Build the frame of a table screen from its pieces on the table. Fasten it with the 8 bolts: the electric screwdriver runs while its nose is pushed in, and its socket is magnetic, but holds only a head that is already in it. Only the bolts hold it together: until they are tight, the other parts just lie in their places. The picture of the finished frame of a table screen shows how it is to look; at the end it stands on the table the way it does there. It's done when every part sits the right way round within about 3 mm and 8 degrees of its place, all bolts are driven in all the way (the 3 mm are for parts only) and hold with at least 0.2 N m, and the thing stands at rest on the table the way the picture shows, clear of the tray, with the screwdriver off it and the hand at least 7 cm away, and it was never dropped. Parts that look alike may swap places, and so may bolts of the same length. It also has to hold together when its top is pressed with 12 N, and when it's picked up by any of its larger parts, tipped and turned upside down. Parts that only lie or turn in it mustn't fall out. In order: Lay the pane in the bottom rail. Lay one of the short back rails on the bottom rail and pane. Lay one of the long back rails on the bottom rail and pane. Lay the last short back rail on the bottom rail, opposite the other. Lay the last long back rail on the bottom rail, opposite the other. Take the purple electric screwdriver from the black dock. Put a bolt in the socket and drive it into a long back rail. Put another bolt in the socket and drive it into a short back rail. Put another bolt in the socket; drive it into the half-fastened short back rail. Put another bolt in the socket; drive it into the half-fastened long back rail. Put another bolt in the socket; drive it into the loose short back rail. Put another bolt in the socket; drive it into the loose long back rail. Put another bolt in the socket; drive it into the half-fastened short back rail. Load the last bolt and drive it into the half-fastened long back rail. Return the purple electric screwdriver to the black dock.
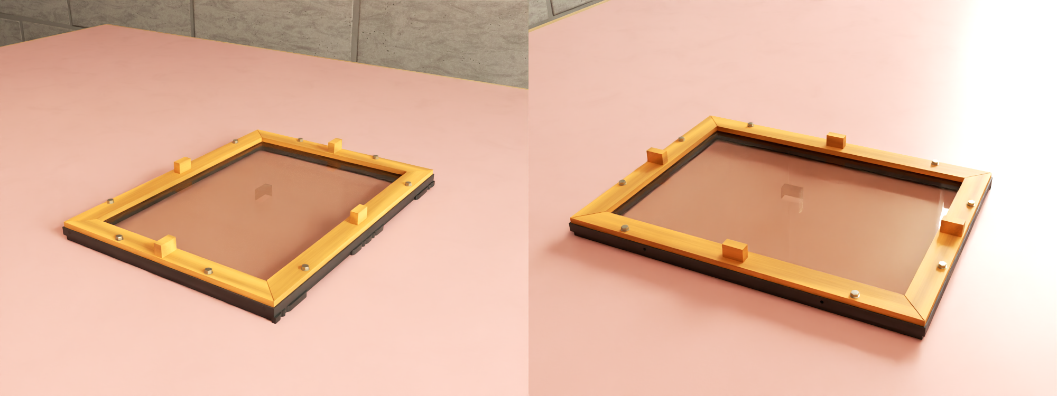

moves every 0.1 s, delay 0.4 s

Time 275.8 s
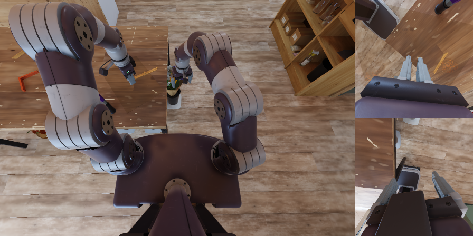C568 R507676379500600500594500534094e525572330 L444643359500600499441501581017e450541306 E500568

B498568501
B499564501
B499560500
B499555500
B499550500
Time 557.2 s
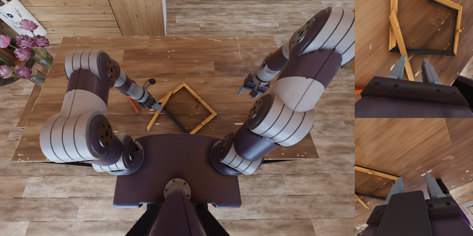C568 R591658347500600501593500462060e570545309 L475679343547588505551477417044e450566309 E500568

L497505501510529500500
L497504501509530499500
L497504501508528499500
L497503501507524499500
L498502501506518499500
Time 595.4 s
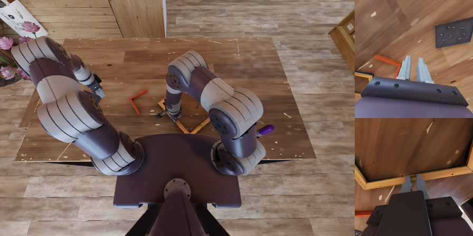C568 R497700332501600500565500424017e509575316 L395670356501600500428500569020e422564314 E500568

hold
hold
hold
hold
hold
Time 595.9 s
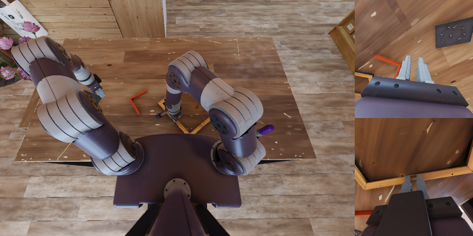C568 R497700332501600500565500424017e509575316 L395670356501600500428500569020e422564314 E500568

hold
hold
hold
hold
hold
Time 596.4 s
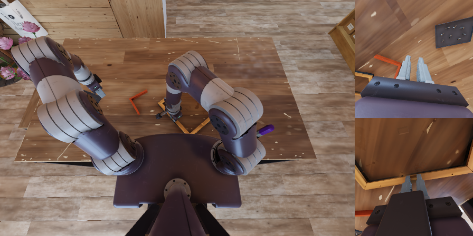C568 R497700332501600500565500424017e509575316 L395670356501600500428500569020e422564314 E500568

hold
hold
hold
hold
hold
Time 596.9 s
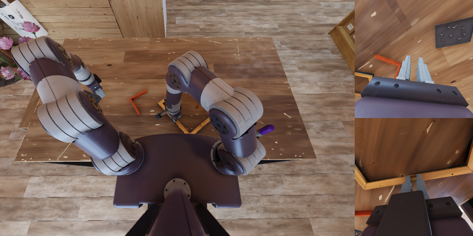C568 R497700332501600500565500424017e509575316 L395670356501600500428500569020e423564314 E500568

hold
hold
hold
hold
hold
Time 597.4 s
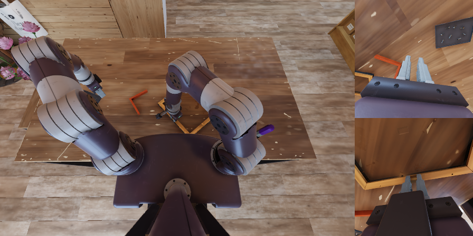C568 R497700332501600500565500424017e509575316 L395670356501600500428500569020e422564314 E500568

hold
hold
hold
hold
hold
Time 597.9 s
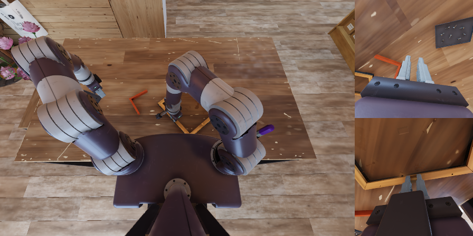C568 R497700332501600500565500424017e509575316 L395670356501600500428500569020e422564314 E500568

hold
hold
hold
hold
hold
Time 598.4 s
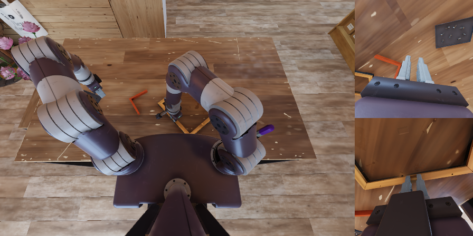C568 R497700332501600500565500424017e509575316 L395670356501600500428500569020e422564314 E500568

hold
hold
hold
hold
hold
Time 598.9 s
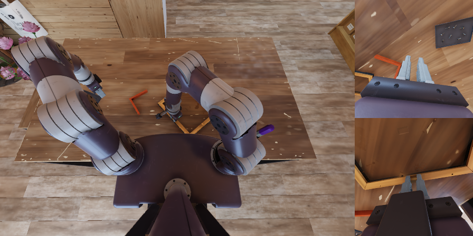C568 R497700332501600500565500424017e509575316 L395670356501600500428500569020e423564314 E500568

hold
hold
hold
hold
hold
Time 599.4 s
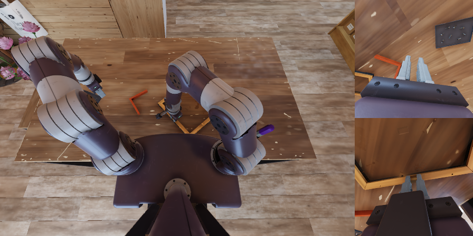C568 R497700332501600500565500424017e509575316 L395670356501600500428500569020e422564314 E500568

hold
hold
hold
hold
hold
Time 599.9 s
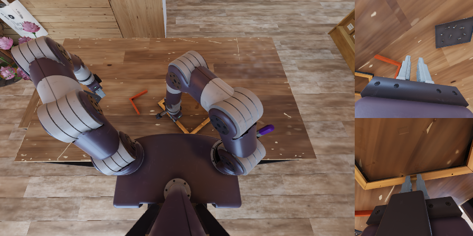C568 R497700332501600500565500424017e509575316 L395670356501600500428500569020e422564314 E500568

hold
hold
hold
hold
hold
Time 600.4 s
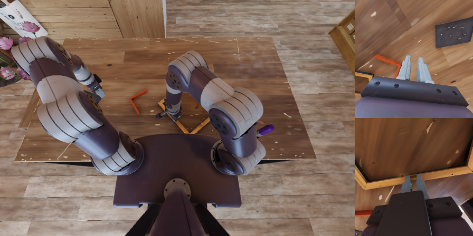C568 R497700332501600500565500424017e509575316 L395670356501600500428500569020e422564314 E500568

hold
hold
hold
hold
R500501499
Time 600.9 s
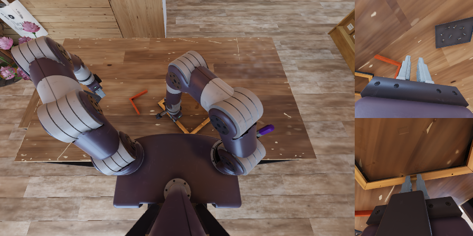C568 R497700332501600500565500424017e509575316 L395670356501600500428500569020e423564314 E500568

hold
hold
R500500499
R500500499500500500518
R500499499
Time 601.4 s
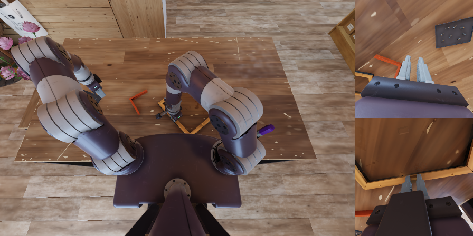C568 R497700332501600500565500424017e509575316 L395670356501600500428500569020e422564314 E500568

hold
hold
hold
hold
R501499500
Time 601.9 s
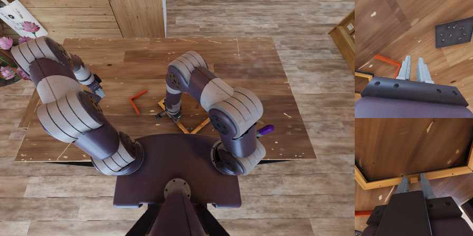C568 R497700331501600500565500424035e509575316 L395670356501600500428500569020e423564314 E500568

R501497500
R501493500
R501488499
R505482498500499500525
R512477496500497500500
R521475494500495500500
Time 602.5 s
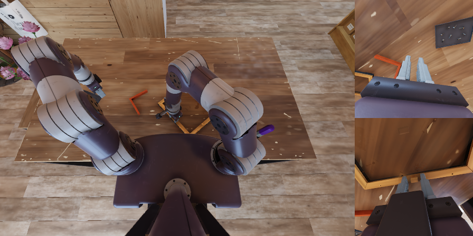C568 R497699332501600500565500424035e509575316 L395670356501600500428500569020e423564314 E500568

R529476491500493500500
R536477489500491500500
R542477487499489500500
R545478486499489499500
R545478487500489499500
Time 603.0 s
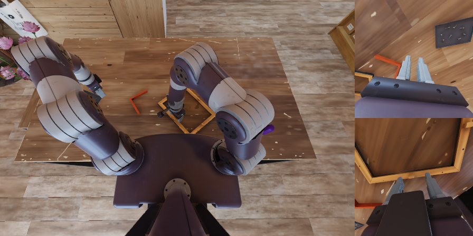C568 R501689331501600501568500427060e514566313 L395670356501600500428501569020e423564314 E500568

R545478488500488499500
R545478488499488499500
R545479487499489499500
R546479486500489499500
R546479486500489499500
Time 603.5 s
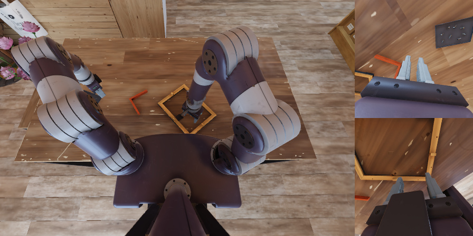C568 R522677325500600501581501441060e530552308 L395670356501600500428501569020e422564314 E500568

R547479486499489499500
R547479487499489499500
R545479487499489498500
R545479487500489498500
R546480487500489498500e513489481
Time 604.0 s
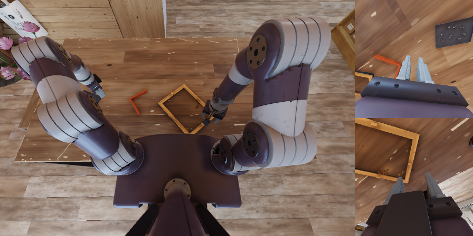C568 R545666318499600501592501460060e547541298 L394670356501600500428501569020e422564314 E500568

R546480487499489499500
R546480489499488498500
R545480489499488498500
R545478488499489498500
R545478487499489499500
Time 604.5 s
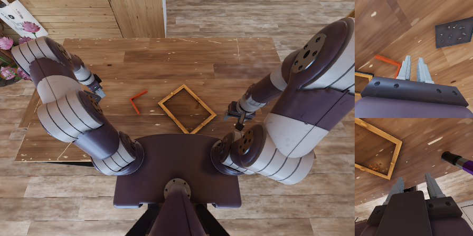C568 R569655312499600502598501480060e557535285 L394670356501600500428501569020e422564315 E500568

R545479487499489499500
R541483488499490499500
R535490490499491498500
R526498492499494499500
R517506495499496499500
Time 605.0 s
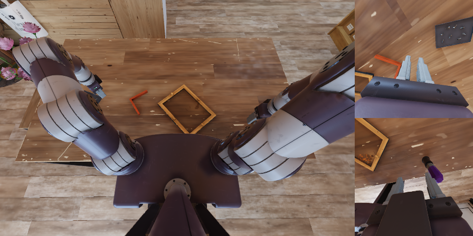C568 R592644307499600502600501501060e561532278 L394671356501600500428501569020e422565315 E500568

R509509497
R503508498
R501505498
hold
hold
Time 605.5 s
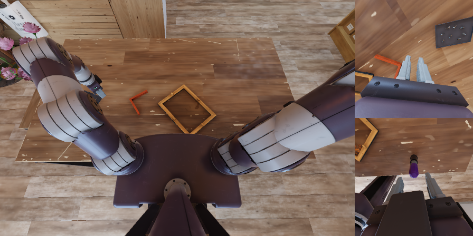C568 R608641303499600501599501515060e568533278 L394671356501600500428500569020e422565315 E500568

hold
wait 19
R500501499
R499503499
R499505499
R498510499499499500500
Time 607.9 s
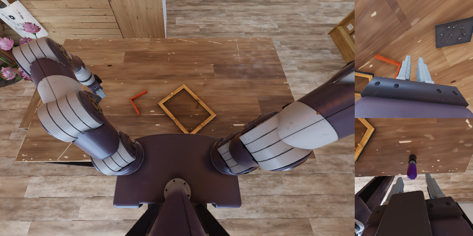C568 R609644302500600500599500515060e570534279 L394671356501600500428500569020e422565315 E500568

R497515498
R497520498
R499524499
R499527499
R500526499500500499482
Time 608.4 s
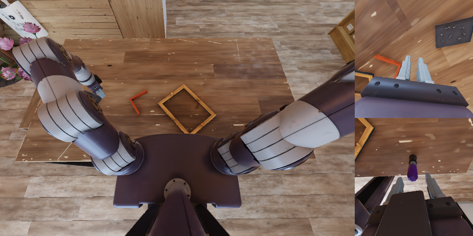C568 R608647302500600499599500516060e571535280 L394671356501600500428500569020e422565315 E500568

R501524500
R501521500
R500516499
R500510499
R500505499
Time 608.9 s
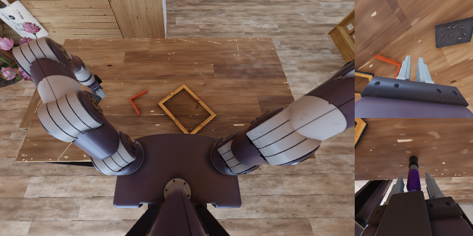C568 R607661302500600499599500516043e579541285 L394671356501600500428500569020e422565315 E500568

R499503498
hold
hold
R500499500500500500494
hold
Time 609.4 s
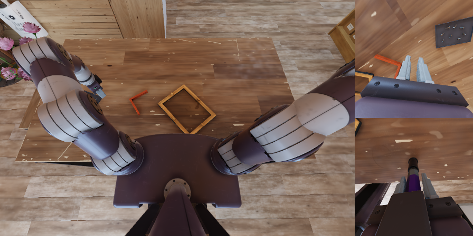C568 R607668302501600499599500516042e585546289 L394671356501600500428500569020e422565315 E500568

hold
R500499499500500500494
hold
hold
R501499499501500500490
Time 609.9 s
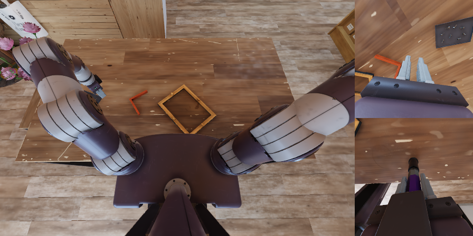C568 R607668302501600499599500516036e585546289 L394671356501600500428500569020e422565315 E500568

R501499499501500500490
R501499499500500500490
hold
R501499499500500499500
hold
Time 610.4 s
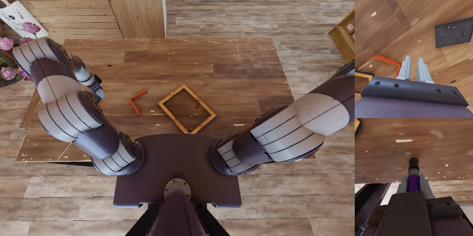C568 R607668302500600500599500516031e585546289 L394671356501600500428500569020e422565315 E500568

hold
hold
hold
hold
hold
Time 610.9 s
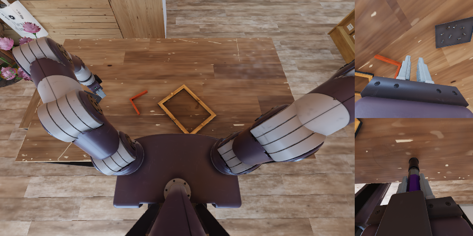C568 R607668302500600499599500516031e585546289 L394671356501600500428500569020e422565315 E500568

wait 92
R501497499
R501493499
R500488499
R499480498
R499474499
R499468499
R499465499
R500463499
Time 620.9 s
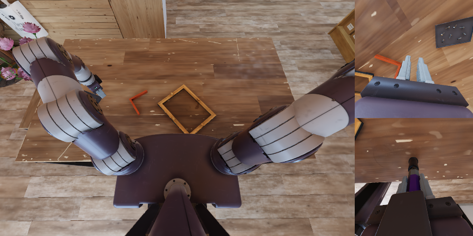C568 R607665302500600499599500516031e583544288 L394670356501600500428500569020e422565315 E500568

R500463500
R500467500
R501472500
R501479500
R501486499
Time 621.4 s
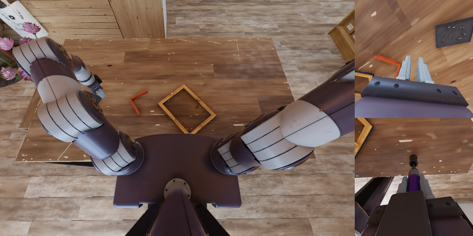C568 R607647302501600499599499516031e572535281 L394671356501600500428500569020e422565315 E500568

R500492499
hold
hold
hold
hold
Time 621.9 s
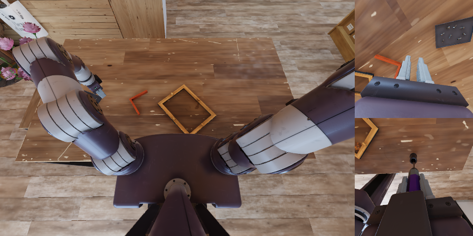C568 R607636302500600499599500516031e564531276 L394671356501600500428500569020e422565315 E500568

hold
B500501499
B497507495
B491518489
B486530481
B482540474
B478549469
B475555466
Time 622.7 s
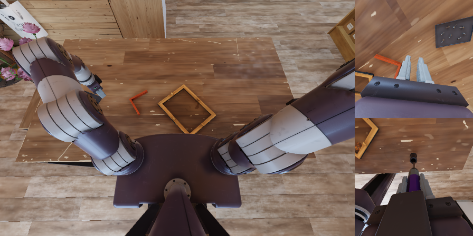C568 R607636302500600499599500516031e563531276 L394670356500600500428500569020e421565314 E500568

B475558463
B475558463
B476555464
B478550468
B481542473
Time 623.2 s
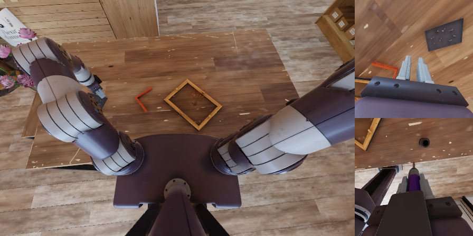C568 R607636302500600499599500516031e563531276 L394670356501600500428500569020e421565315 E500568

B485532479
B490520487
B496509494
hold
hold
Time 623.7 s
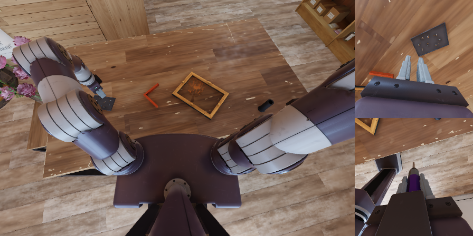C567 R608635302501600500599499516031e565531277 L395671357501600500428501569020e423565316 E500568

hold
hold
hold
hold
hold
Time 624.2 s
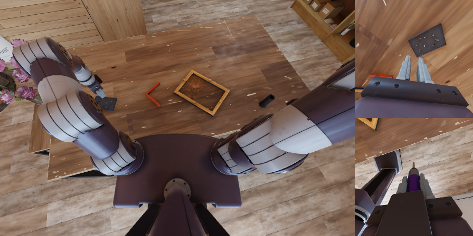C568 R607636302500600499599500516031e563531276 L394670356500600500428500569020e421565315 E500568

hold
hold
hold
hold
hold
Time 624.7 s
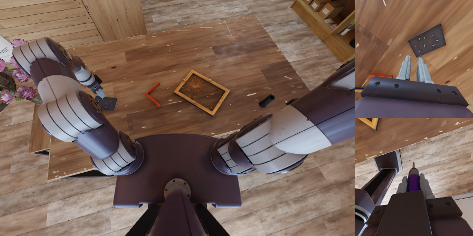C568 R607636302500600499599500516031e564531276 L394671356501600500428500569020e422565315 E500568

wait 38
L500500499500500500488
L498504500500499500500
L496510502501497500500
L493520505501495499500
L490529507501493499500
L488536509502491499500
L488539510503489499500
